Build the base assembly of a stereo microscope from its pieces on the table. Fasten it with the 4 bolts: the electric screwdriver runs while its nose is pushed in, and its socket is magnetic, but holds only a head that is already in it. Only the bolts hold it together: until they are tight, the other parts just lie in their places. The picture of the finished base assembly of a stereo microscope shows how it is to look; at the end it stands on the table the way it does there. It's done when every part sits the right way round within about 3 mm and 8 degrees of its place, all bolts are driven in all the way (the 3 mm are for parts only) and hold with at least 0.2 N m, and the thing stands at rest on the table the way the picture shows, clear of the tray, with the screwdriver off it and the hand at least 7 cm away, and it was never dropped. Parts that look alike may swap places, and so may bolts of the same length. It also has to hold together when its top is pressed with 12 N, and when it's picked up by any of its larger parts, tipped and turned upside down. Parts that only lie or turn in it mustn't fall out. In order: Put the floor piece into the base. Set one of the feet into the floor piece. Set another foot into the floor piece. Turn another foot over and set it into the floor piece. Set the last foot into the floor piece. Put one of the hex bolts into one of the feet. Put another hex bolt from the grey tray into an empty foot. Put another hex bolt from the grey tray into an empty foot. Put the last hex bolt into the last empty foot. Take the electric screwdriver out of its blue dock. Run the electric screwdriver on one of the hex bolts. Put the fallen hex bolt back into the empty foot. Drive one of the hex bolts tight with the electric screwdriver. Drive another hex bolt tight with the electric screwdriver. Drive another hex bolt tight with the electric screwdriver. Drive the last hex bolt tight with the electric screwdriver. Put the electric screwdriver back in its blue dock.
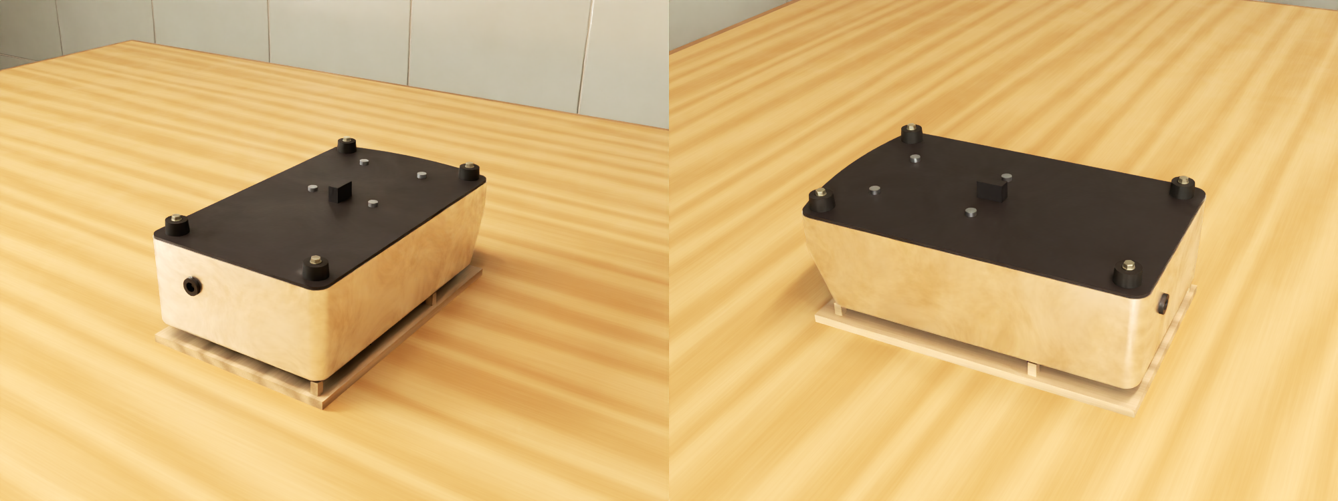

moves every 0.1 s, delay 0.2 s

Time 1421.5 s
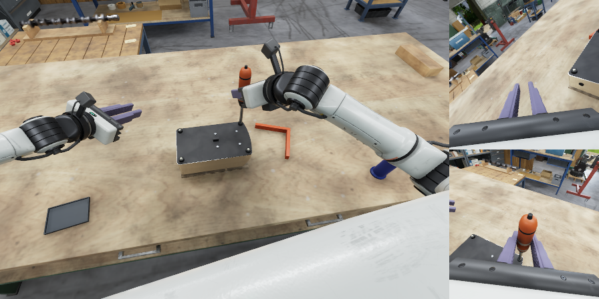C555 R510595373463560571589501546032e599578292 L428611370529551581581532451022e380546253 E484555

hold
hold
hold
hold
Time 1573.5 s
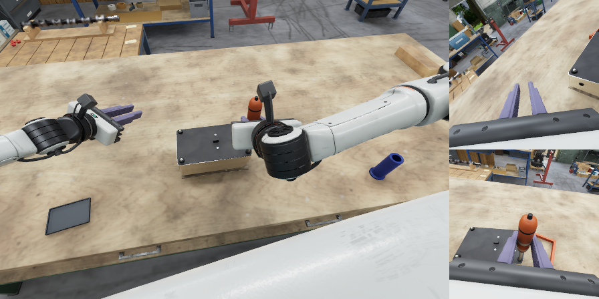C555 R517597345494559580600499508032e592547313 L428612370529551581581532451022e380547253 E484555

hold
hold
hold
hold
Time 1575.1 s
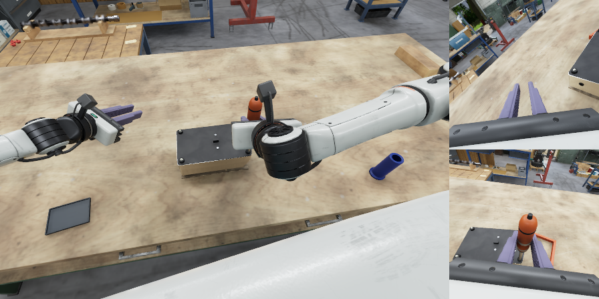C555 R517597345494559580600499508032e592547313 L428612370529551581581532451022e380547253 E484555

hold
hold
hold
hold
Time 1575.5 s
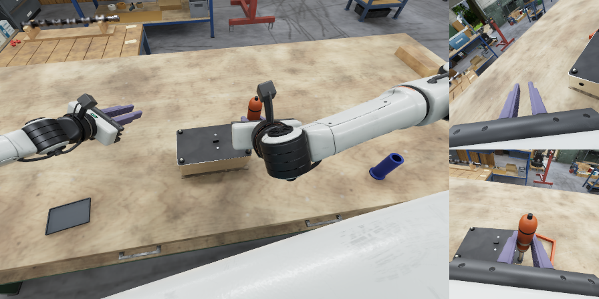C555 R517597345494559580600499508032e592547313 L428612370529551581581532451022e380547253 E484555

hold
hold
hold
hold
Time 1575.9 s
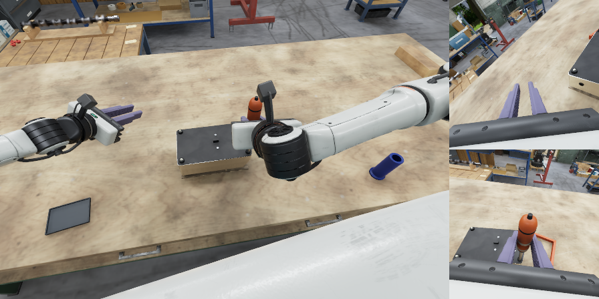C555 R517597345494559580600499508032e592547313 L428612370529551581581532451022e380547253 E484555

hold
hold
hold
hold
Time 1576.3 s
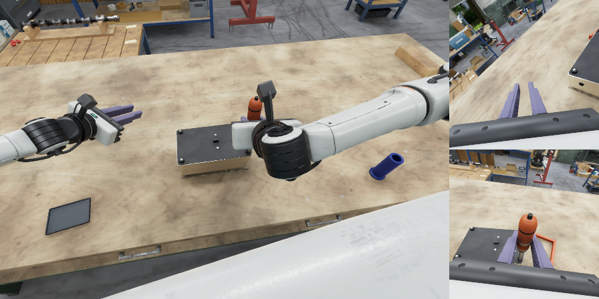C555 R517597345494559580600499508032e592547313 L428612370529551581581532451022e380547253 E484555

hold
hold
hold
hold
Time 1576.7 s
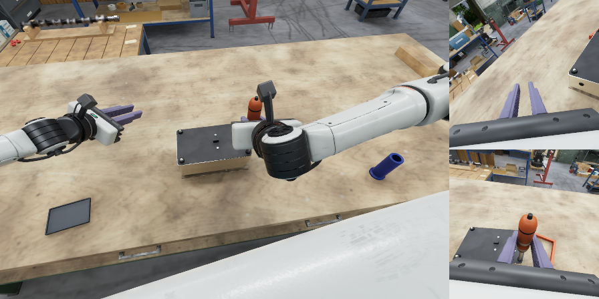C555 R517597345494559580600499508032e592547313 L428612370529551581581532451022e380547253 E484555

hold
hold
hold
hold
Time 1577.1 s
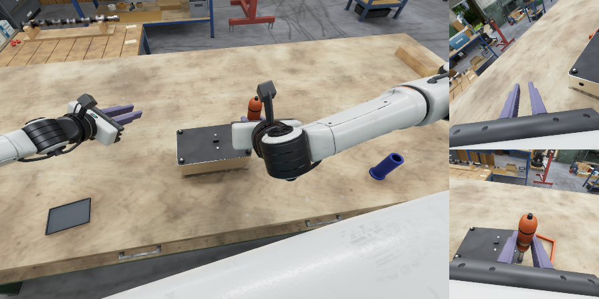C555 R517597345494559580600499508032e592547313 L428612370529551581581532451022e380547253 E484555

hold
hold
hold
hold
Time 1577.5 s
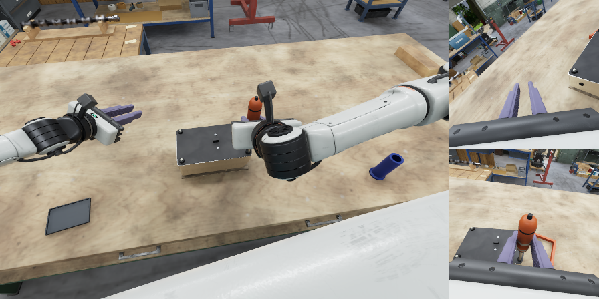C555 R517597345494559580600499508032e592547313 L428612370529551581581532451022e380547253 E484555

hold
hold
hold
hold
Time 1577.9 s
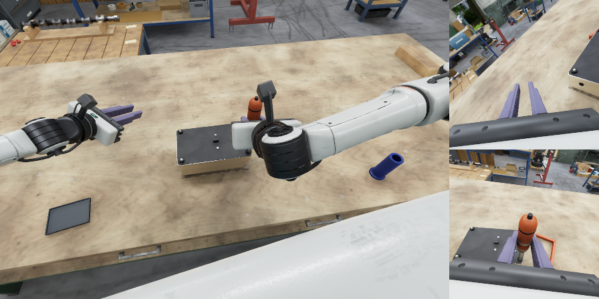C555 R517597345494559580600499508032e592547313 L428612370529551581581532451022e380547253 E484555

hold
hold
hold
hold
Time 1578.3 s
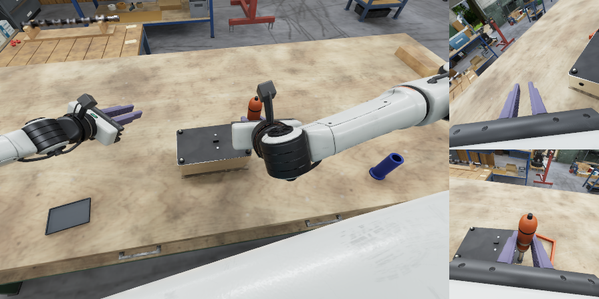C555 R517597345494559580600499508032e592547313 L428612370529551581581532451022e380547253 E484555

hold
hold
hold
hold
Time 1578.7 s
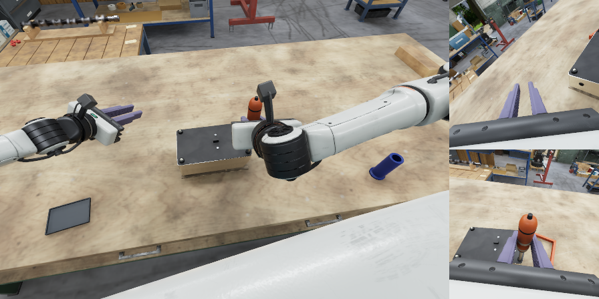C555 R517597345494559580600499508032e592547313 L428612370529551581581532451022e380547253 E484555

hold
hold
hold
hold
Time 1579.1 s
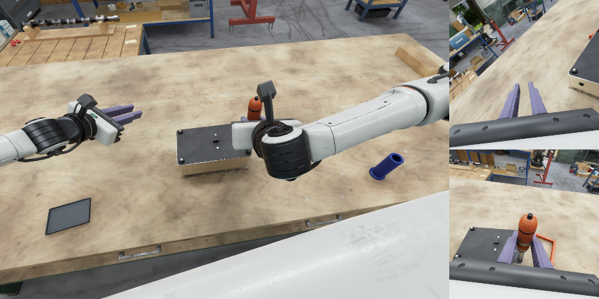C555 R517597345494559580600499508032e592547313 L428612370529551581581532451022e380547253 E484555

hold
hold
hold
hold
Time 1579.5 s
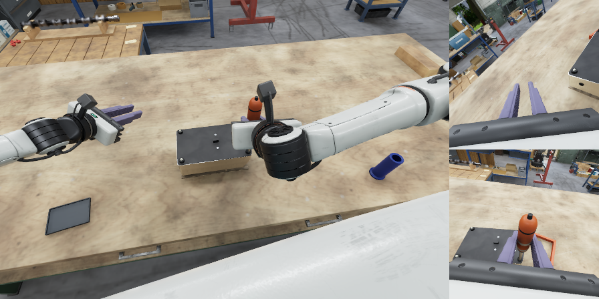C555 R517597345494559580600499508032e592547313 L428612370529551581581532451022e380547253 E484555

hold
hold
hold
hold
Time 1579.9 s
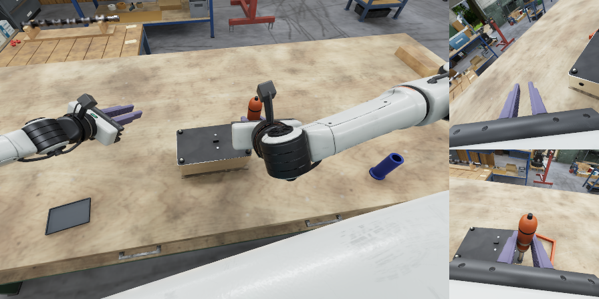C555 R517597345494559580600499508032e592547313 L428612370529551581581532451022e380547253 E484555

hold
hold
hold
hold
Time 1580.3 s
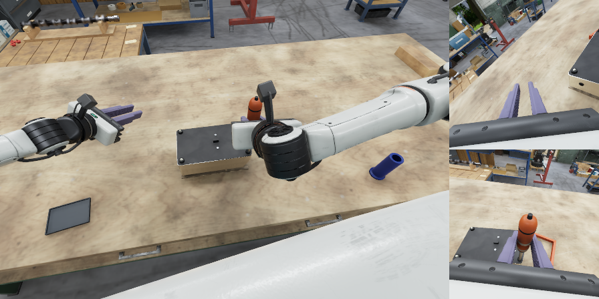C555 R517597345494559580600499508032e592547313 L428612370529551581581532451022e380547253 E484555

hold
hold
hold
hold
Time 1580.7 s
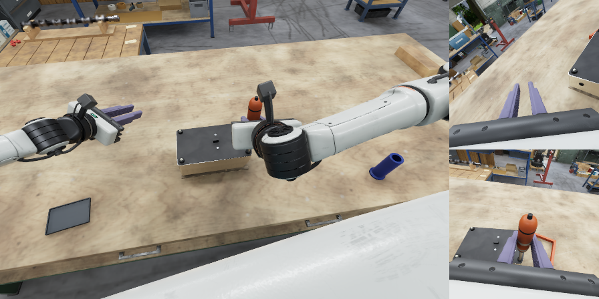C555 R517597345494559580600499508032e592547313 L428612370529551581581532451022e380547253 E484555

hold
hold
hold
hold
